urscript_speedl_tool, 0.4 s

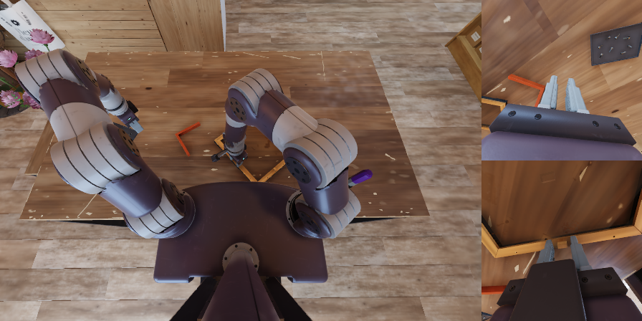R -19 790 320, 1 100 0, 65 0 -76, 35. L -426 672 420, 1 100 0, -72 0 70, 20. Base. Head 0 68. Camera 823, 0 93 37, 100 0 0

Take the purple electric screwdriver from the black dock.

speedl(in_tool([0.012, 0.016, -0.066, 0.00, 0.00, -0.04]), a=5) # right
rq_move(94) # right
speedl(in_tool([0.000, 0.000, 0.000, 0.00, 0.00, 0.00]), a=5) # left
rq_move(201) # left
set_base([0.000, 0.000, 0.000])
set_head([0.00, 0.00])
